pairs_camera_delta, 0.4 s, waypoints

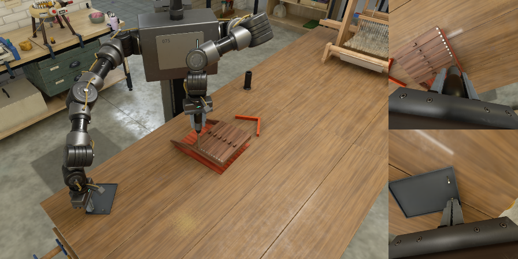R -411 308 1161, 3 75 66, -3 66 -75, 2. L 16 -23 1218, 3 75 66, -98 14 -11, 35. Base. Camera 1008, -3 -75 -66

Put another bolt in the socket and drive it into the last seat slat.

R: position x=+22 y=-49 z=-30 rotation rx=+0.9 ry=-0.4 rz=-1.0 grip=-2 | L: position x=+0 y=+4 z=+4 rotation rx=+0.1 ry=+0.0 rz=+0.0 grip=-10 | base forward=+0 left=+0 turn_left=+0.0
